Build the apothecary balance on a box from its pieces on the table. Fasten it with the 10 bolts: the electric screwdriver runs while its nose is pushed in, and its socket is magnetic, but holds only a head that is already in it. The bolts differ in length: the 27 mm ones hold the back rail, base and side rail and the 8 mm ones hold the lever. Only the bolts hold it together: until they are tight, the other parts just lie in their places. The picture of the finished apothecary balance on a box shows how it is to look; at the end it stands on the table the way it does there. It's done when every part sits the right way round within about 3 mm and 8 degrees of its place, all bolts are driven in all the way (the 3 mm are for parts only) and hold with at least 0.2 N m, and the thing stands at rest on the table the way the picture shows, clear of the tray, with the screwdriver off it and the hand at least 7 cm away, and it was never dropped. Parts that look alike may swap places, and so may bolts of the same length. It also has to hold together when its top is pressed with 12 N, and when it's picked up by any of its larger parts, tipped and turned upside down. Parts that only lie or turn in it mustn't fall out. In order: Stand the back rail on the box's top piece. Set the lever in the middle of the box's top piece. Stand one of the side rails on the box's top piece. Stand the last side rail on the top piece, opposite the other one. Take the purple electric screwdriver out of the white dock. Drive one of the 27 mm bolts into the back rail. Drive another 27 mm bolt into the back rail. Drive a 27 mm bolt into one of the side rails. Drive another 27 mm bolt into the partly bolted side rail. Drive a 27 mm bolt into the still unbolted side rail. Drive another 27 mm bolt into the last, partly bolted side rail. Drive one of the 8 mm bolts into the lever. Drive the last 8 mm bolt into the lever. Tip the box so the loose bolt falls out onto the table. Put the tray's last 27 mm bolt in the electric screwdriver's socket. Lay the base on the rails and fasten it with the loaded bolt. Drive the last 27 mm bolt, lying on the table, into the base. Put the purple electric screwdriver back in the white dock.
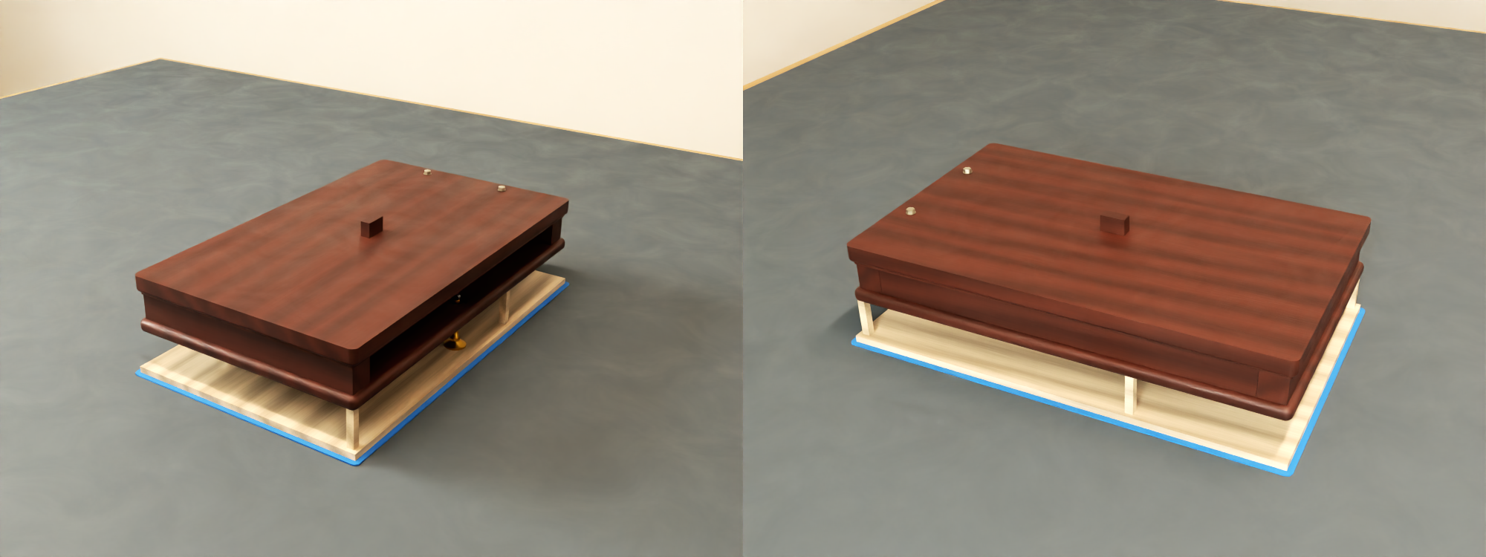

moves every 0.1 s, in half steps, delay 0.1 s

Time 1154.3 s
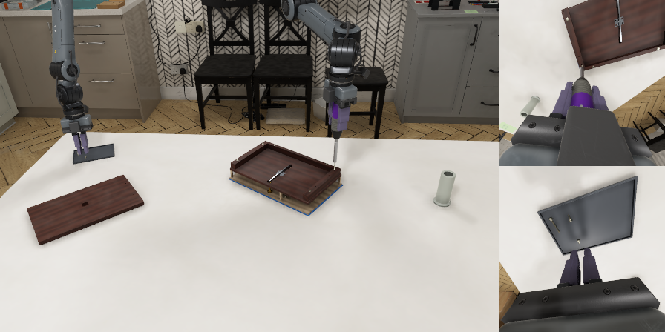C532 R341693584505598480598499518011e350552616 L558647530500600502460498592035e536579613

hold
hold
hold
hold
hold
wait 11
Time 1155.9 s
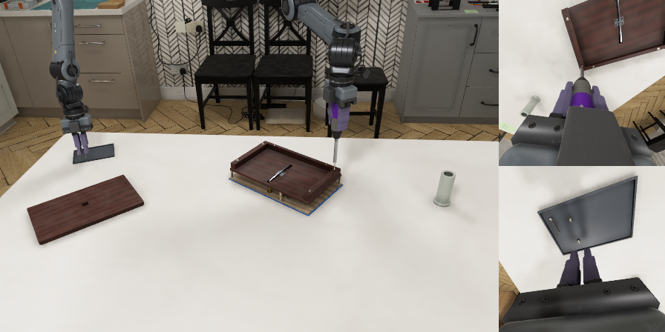C532 R341693584505598479598499518011e350552616 L558647530500600502460498592035e536579613

hold
hold
hold
hold
hold
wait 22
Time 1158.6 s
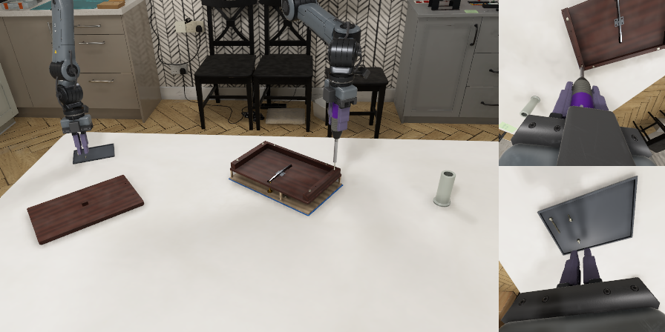C532 R341693584505598479598499518011e350552616 L558647530500600502460498592035e536579613

hold
hold
hold
hold
hold
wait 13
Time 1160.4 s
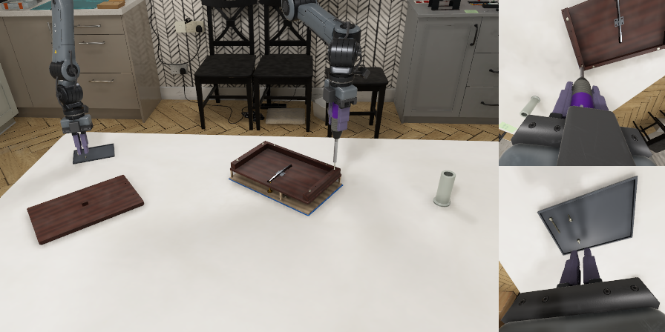C532 R341693584505598479598499518011e350552616 L558647530500600502460498592035e536579613

hold
hold
hold
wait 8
R499506498 L501498497
R499514498 L500498494
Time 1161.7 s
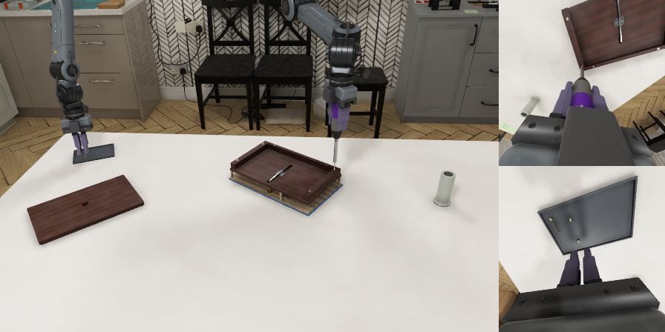C532 R341694584505598479598499518011e350552616 L558647530500600502460498592035e536579613

R497520499 L500500494
R496524500 L499502496
R498522501 L499504498
R502514499 L499504498
R502510499
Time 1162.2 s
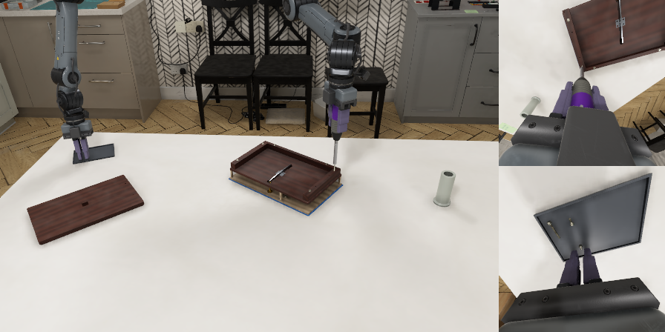C532 R340699584505598479598499518011e354557613 L557648529500600502460498592035e537579613

R501508502
R502504499
hold
hold
hold
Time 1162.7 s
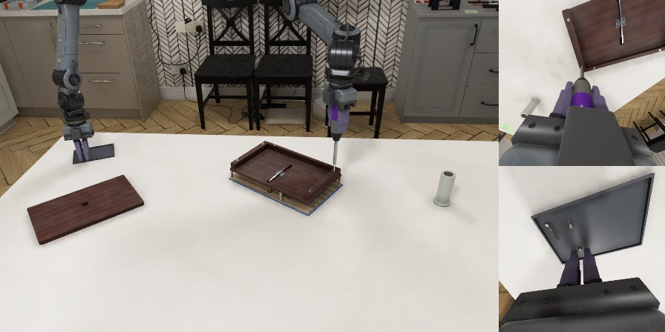C532 R340700584505598480598499518011e356559612 L557649529500600502460498592035e537579613

hold
hold
hold
hold
hold
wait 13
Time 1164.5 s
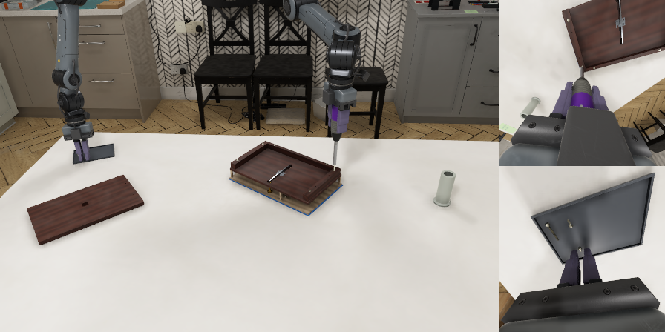C532 R340700584505598480598499518011e356559612 L557649529500600502460498592035e537579613

hold
hold
hold
hold
hold
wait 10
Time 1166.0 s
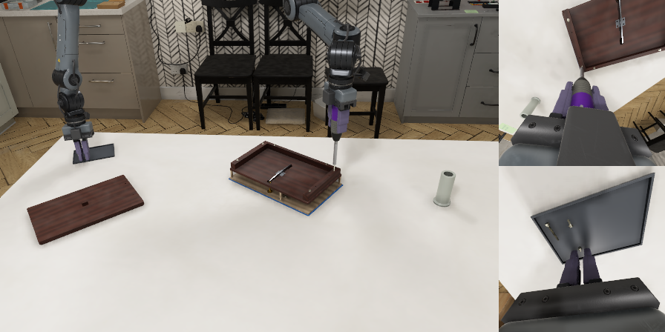C532 R340700584505598480598499518011e356559612 L557649529500600502460498592035e537579613

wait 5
L500500500
L500506500
L500514500
L502516499
L502516499
L500514500
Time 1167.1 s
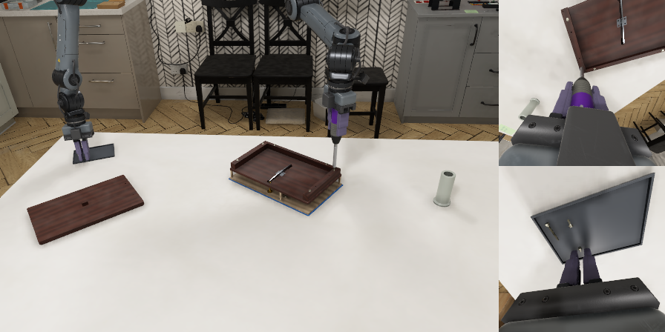C532 R340700584505598480598499518011e356559612 L557652529500600502460498592035e539578613

L500514500
L500516500
hold
L498508501
hold
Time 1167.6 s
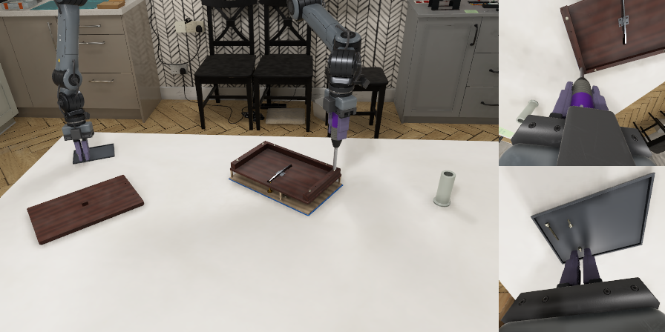C532 R340700584505598480598499518011e356559612 L558654529500600503460497592035e540578612

hold
hold
hold
hold
hold
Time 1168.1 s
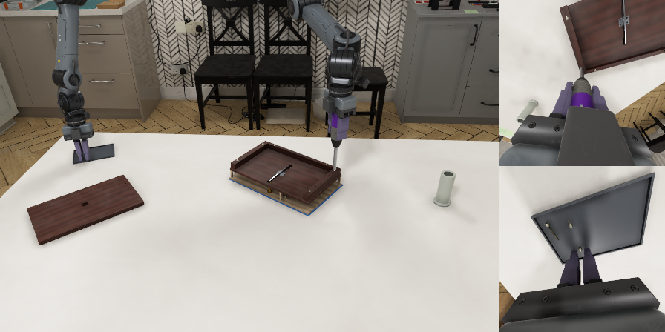C532 R340700584505598480598499518011e356559612 L557654529500600503460497592035e541578612

L499510503
hold
hold
L498510501
hold
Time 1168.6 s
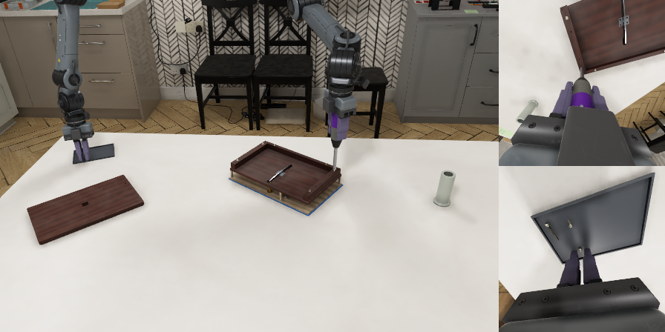C532 R340700584505598480598499518011e356559612 L557654529500600503460497592035e541578612

R501500497 L499510503
R500500496 L499510503
hold
hold
L498512501
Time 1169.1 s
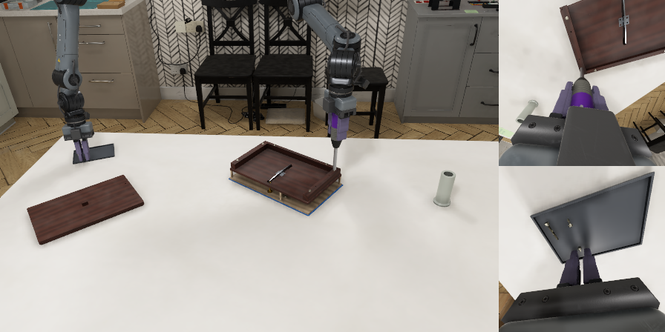C532 R340700584505598480598499518011e356559612 L557654529500600503460497592035e541578612

hold
hold
L499510503
hold
hold
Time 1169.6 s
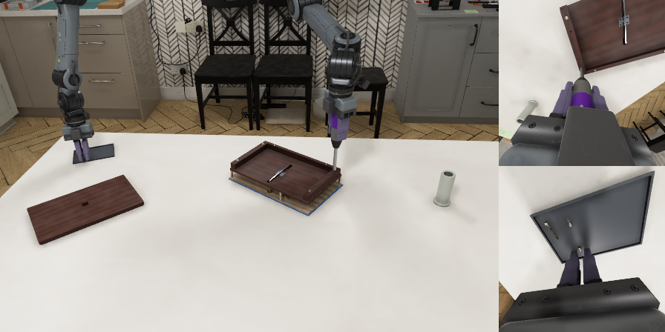C532 R340700584505598480598499518011e355559612 L557655529500600503460497592035e541578611

L498512501
hold
hold
hold
hold
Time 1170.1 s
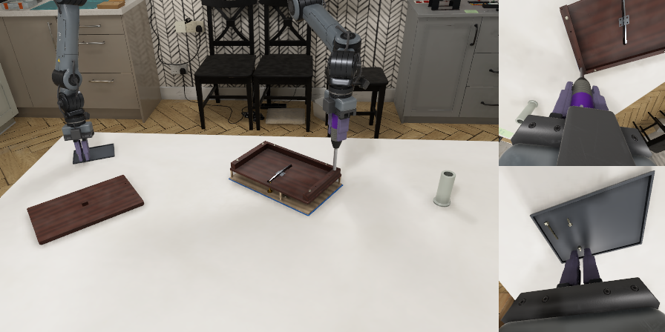C532 R340700584505598480598499518012e355559612 L557655529500600504460497592035e541578611

hold
hold
hold
hold
hold
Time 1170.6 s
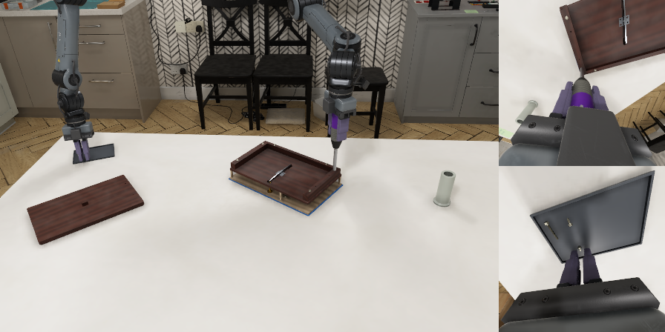C532 R340700584505598480598499518012e355559612 L557655529500600504460497592035e541578611

hold
hold
L499510503
hold
hold
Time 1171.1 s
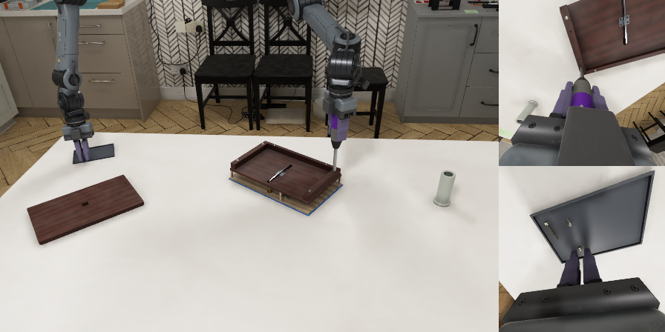C532 R340700584505598480598499518012e355559612 L557655529500600503460497592035e541578611

L498510501
hold
hold
L499510503
hold
